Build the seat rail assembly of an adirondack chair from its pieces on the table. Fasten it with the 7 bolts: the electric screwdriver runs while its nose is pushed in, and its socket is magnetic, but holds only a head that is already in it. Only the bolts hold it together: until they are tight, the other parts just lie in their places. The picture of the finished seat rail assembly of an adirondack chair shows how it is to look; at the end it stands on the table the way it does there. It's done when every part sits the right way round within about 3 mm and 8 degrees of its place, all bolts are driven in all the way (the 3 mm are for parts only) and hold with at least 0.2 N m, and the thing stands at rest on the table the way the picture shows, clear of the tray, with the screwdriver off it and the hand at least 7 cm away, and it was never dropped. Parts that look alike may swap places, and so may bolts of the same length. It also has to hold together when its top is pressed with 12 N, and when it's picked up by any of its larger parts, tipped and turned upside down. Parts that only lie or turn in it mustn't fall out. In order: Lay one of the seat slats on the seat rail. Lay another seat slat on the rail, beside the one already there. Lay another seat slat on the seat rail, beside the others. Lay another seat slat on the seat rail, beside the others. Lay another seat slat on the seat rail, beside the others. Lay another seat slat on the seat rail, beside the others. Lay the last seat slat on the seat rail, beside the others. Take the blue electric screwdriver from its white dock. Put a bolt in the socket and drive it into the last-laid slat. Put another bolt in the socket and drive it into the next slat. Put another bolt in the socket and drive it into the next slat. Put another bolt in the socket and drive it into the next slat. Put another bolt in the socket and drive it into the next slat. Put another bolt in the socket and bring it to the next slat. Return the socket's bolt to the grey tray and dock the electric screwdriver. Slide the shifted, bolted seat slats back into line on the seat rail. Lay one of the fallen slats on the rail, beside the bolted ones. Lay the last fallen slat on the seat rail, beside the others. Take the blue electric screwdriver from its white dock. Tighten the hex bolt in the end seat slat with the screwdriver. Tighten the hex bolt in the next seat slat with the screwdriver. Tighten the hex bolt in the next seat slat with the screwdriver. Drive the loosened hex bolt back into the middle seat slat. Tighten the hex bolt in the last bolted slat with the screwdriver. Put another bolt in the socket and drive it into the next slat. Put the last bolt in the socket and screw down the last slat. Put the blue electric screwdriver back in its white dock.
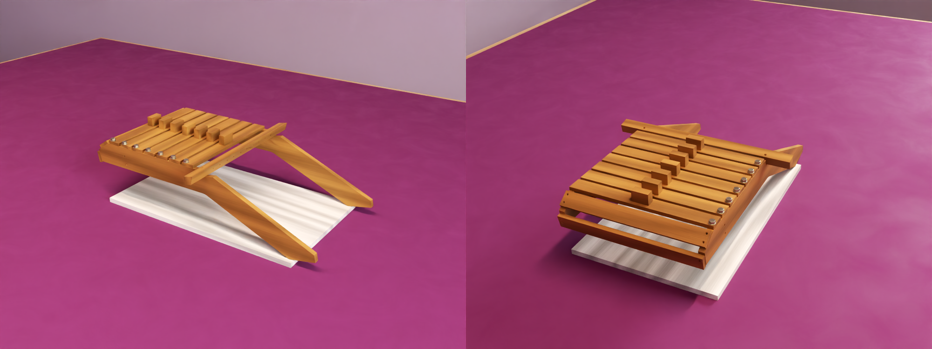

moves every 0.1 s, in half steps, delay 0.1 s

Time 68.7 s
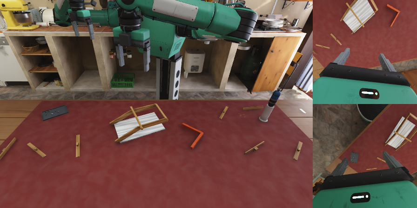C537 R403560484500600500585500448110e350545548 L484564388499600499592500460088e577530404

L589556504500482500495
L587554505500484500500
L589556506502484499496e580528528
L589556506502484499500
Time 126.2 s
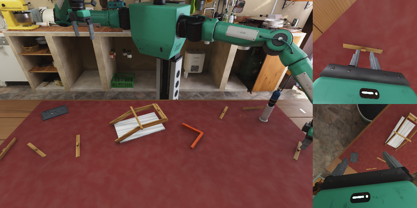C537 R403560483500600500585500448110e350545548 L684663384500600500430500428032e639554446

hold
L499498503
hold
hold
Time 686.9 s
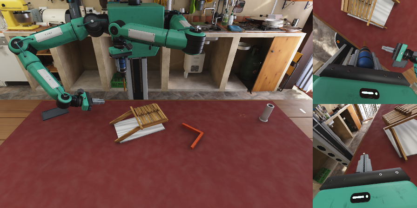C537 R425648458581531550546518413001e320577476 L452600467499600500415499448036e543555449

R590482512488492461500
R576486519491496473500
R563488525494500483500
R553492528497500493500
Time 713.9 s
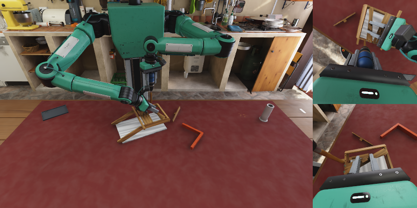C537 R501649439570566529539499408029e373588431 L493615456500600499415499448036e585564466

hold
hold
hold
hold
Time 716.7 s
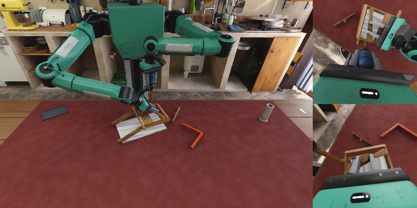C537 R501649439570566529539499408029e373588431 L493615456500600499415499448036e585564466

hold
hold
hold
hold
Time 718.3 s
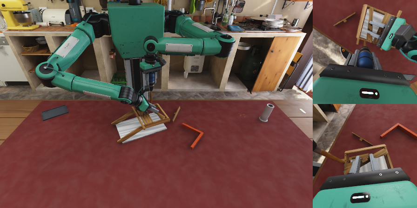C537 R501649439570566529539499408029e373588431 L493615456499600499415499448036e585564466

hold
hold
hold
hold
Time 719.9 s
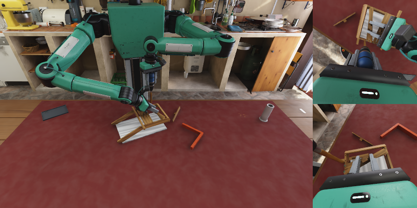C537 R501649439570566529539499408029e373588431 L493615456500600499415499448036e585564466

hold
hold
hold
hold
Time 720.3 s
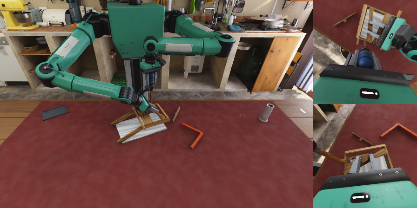C537 R501649439570566529539499408029e373588431 L493615456500600499415499448036e585564466

hold
hold
hold
hold
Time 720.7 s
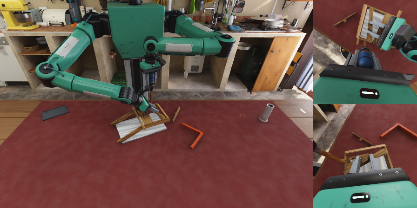C537 R501649439570566529539499408029e373588431 L493615456500600499415499448036e585564466

hold
hold
hold
hold
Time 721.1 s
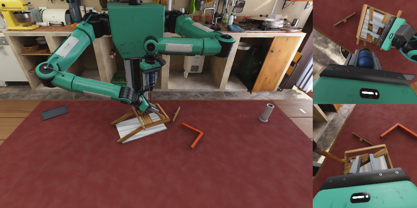C537 R501649439570566529539499408029e373588431 L493615456499600499415499448036e585564466

hold
hold
hold
hold
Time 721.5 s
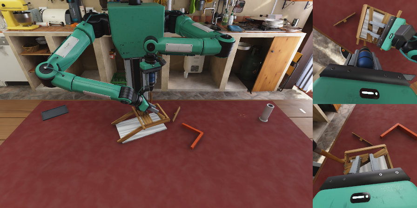C537 R501649439570566529539499408029e373588431 L493615456499600499415499448036e585564466

hold
hold
hold
hold
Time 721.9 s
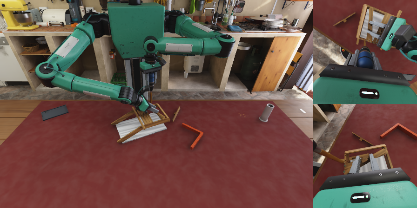C537 R501649439570566529539499408029e373588431 L493615456499600499415499448036e585564466

hold
hold
hold
hold
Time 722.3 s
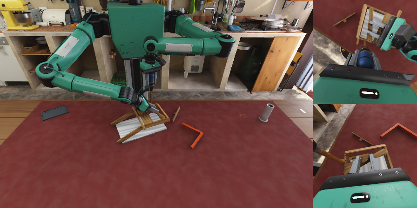C537 R501649439570566529539499408029e373588431 L493615456499600499415499448036e585564466

hold
hold
hold
hold
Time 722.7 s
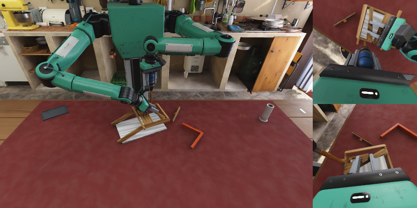C537 R501649439570566529539499408029e373588431 L493615456500600499415499448036e585564466

hold
hold
hold
hold
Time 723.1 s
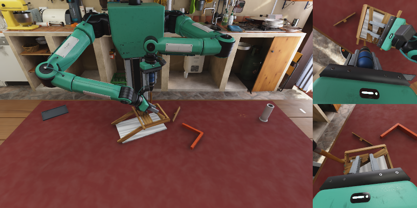C537 R501649439570566529539499408029e373588431 L493615456499600499415499448036e585564466

hold
hold
hold
hold
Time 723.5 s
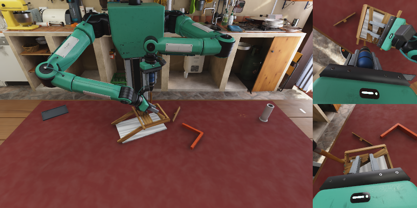C537 R501649439570566529539499408029e373588431 L493615456499600499415499448036e585564466

hold
hold
hold
hold
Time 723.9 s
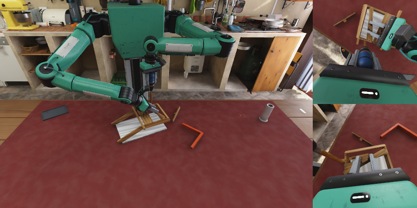C537 R501649439570566529539499408029e373588431 L493615456499600499415499448036e585564466

hold
hold
hold
hold
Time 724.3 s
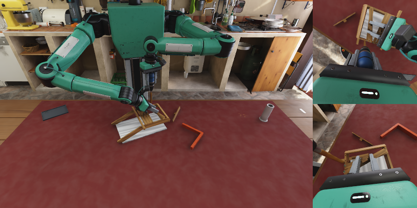C537 R501649439570566529539499408029e373588431 L493615456499600499415499448036e585564466

hold
hold
hold
hold
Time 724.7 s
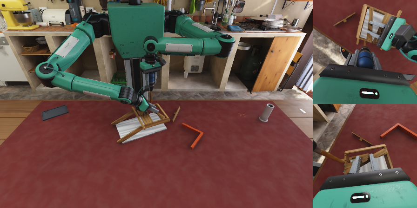C537 R501649439570566529539499408029e373588431 L493615456499600499415499448036e585564466

hold
hold
hold
hold
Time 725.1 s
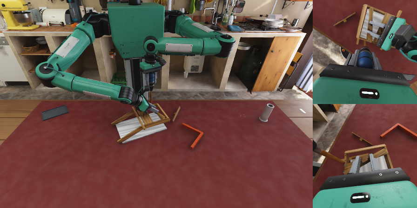C537 R501649439570566529539499408029e373588431 L493615456499600499415499448036e585564466

hold
hold
hold
hold
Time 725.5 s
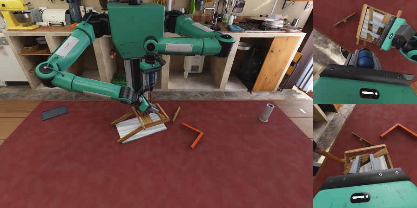C537 R501649439570566529539499408029e373588431 L493615456500600499415499448036e585564466

hold
hold
hold
hold
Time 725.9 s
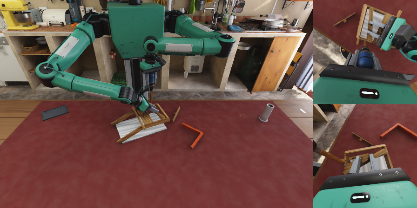C537 R501649439570566529539499408029e373588431 L493615456500600499415499448036e585564466

hold
hold
hold
hold
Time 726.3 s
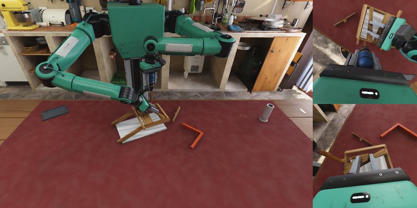C537 R501649439570566529539499408029e373588431 L493615456500600499415499448036e585564466

hold
hold
hold
hold
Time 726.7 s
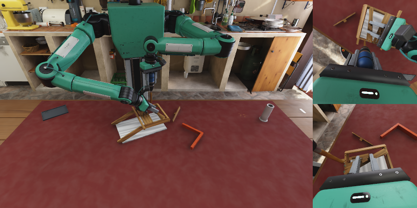C537 R501649439570566529539499408029e373588431 L493615456499600499415499448036e585564466

hold
hold
hold
hold
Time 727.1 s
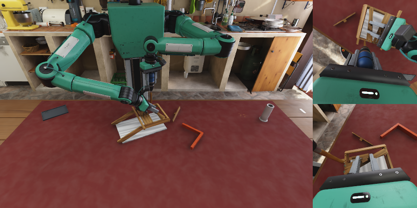C537 R501649439570566529539499408029e373588431 L493615456499600499415499448036e585564466

hold
hold
hold
hold
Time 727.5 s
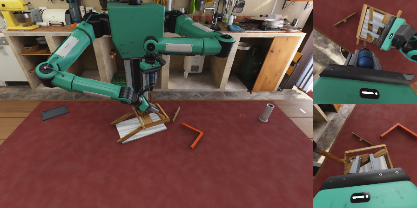C537 R501649439570566529539499408029e373588431 L493615456499600499415499448036e585564466

hold
hold
hold
hold
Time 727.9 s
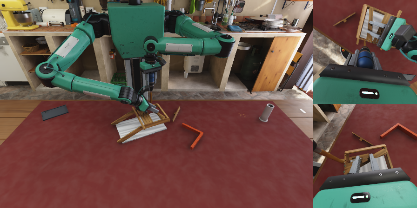C537 R501649439570566529539499408029e373588431 L493615456499600499415499448036e585564466

hold
hold
hold
hold
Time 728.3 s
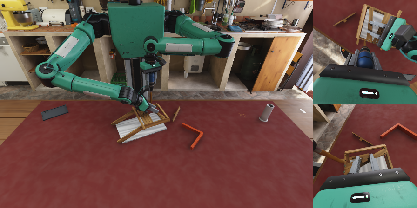C537 R501649439570566529539499408029e373588431 L493615456499600499415499448036e585564466

hold
hold
hold
hold
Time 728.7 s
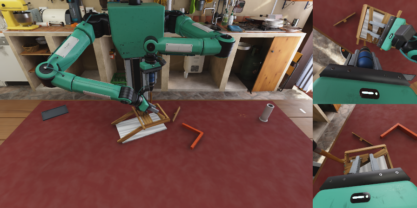C537 R501649439570566529539499408029e373588431 L493615456499600499415499448036e585564466

hold
hold
hold
hold
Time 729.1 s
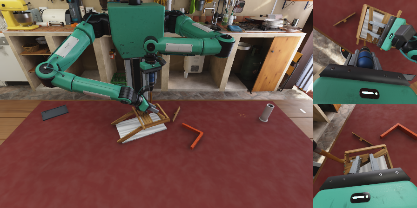C537 R501649439570566529539499408029e373588431 L493615456499600499415499448036e585564466

R499496503 L501494502
R500494504 L501490502
R501488502 L499486503
R498484501500500500505 L500480504
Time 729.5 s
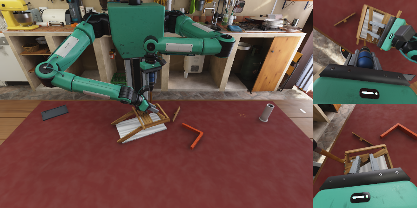C537 R501649439569566529539499408029e373588430 L493614456499600499415499448036e585563466

R496478500 L496474506
R490476498500500500506 L492470506
R484476494 L481468507
R476478492500500500505 L470466508
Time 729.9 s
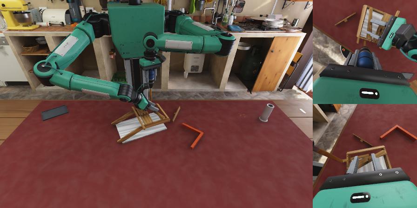C537 R499645438569566529539499408040e370585430 L492610457499600499415499448036e583560464

R467480487 L461462512
R459482484500500500505 L452462516
R455482486 L444470518
R459482489 L435478518
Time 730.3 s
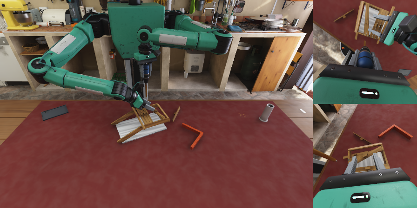C537 R492641435569566529539499408050e363583433 L483603459500600500415499448036e573556458

R465484488 L427484520
R472488489 L425488523
R483492493 L425494523
R491494495 L426496522
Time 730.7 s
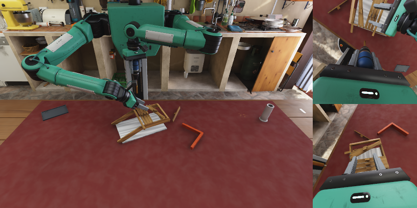C537 R484638432569566529539499408050e357581436 L467600463500600500415500448036e557555452

R497494499 L434496521
L449496518
R501496502 L471496514
L486496509
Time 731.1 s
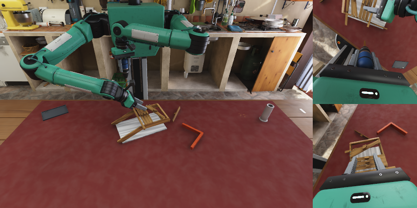C537 R483637432570566529539499408050e357581436 L454600466500600500415500448036e544554449

R501498502 L494498505
R501498502 L494498505
hold
L497496504
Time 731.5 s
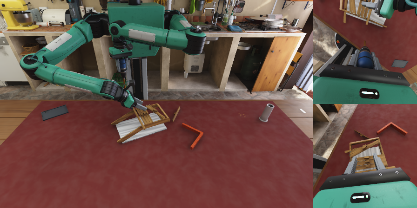C537 R483637432569566529539499408050e357581436 L452600467499600500415499448036e543554449

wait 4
L502496504
hold
hold
hold
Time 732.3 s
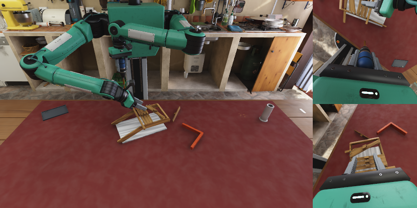C537 R483637432569566529539499408050e357581436 L452600467499600500415499448036e543554449

hold
hold
hold
hold
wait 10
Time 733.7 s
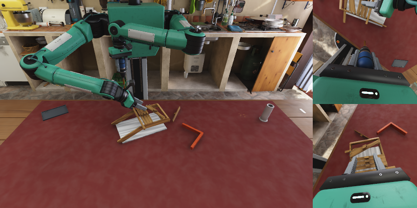C537 R483637432569566529539499408050e357581436 L452600467499600500415499448036e543554449

hold
hold
hold
hold
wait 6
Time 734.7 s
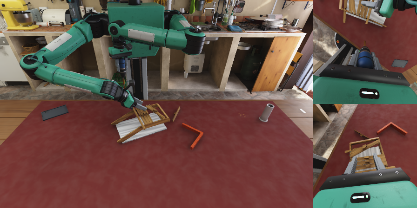C537 R483637432569566529539499408050e357581436 L452600467499600500415499448036e543554449

hold
hold
hold
hold
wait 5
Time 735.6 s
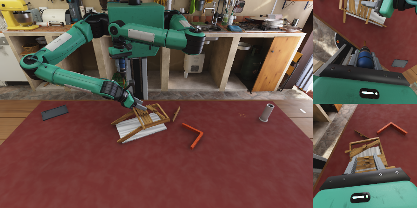C537 R483637432569566529539499408050e357581436 L452600467499600500415499448036e543554449

hold
hold
hold
hold
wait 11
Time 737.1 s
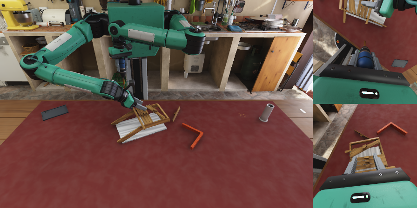C537 R483637432569566529539499408050e357581436 L452600467499600500415499448036e543554449

hold
hold
hold
hold
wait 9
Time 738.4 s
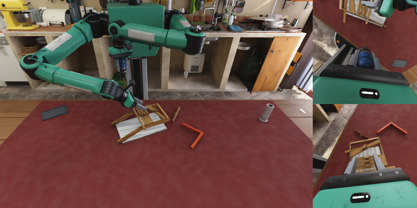C537 R483637432569566529539499408050e357581436 L452600467499600500415499448036e543554449

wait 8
R498498501500500500461
R493498499
R480496501499500498500
R467496505502498495500
